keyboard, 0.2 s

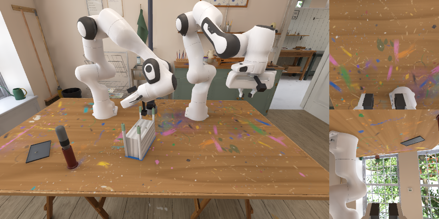R -196 325 733, -87 44 24, -28 -4 -96, 12. L 387 261 675, 0 100 0, -100 0 1, 27. Camera 591, 1 45 89, 100 -1 0

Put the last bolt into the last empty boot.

R> a37 f4 s8 k2 q1 l8 L> s1
